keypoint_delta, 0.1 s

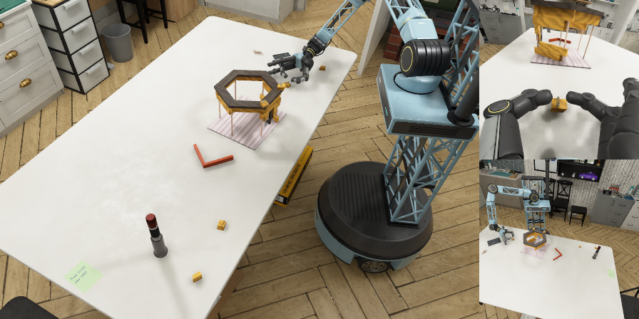R 248 1109 1582, -59 26 -77, -80 -8 59, 23, tips 0 -24 158, 30 117 163, 0 22 160, -30 117 163. Base. Camera 1154, 0 73 68, 100 0 0

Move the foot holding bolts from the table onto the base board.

R479487506553532490521530489t500493501i500507494m500507500r500507494 B500500500
